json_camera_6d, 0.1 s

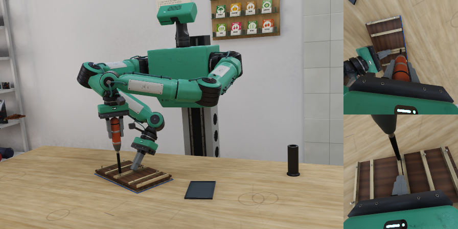R -152 214 1494, -41 88 -23, -65 -10 75, 0. L -216 77 1422, 7 97 21, -94 14 -31, 34. Base. Camera 528, -8 -98 -19
{"right": {"position": [-0.152, 0.214, 1.494], "rotation": [-0.641, -0.458, -0.615, -0.649, -0.105, 0.754], "gripper": 0.000}, "left": {"position": [-0.216, 0.077, 1.422], "rotation": [0.335, 0.179, -0.925, -0.940, 0.136, -0.314], "gripper": 0.034}, "base": [0.000, 0.000, 0.000]}

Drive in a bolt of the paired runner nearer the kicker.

{"right": {"position": [-0.152, 0.216, 1.495], "rotation": [-0.642, -0.455, -0.617, -0.648, -0.108, 0.754], "gripper": 0.000}, "left": {"position": [-0.215, 0.082, 1.422], "rotation": [0.334, 0.166, -0.928, -0.940, 0.136, -0.313], "gripper": 0.000}, "base": [0.000, 0.000, 0.000]}
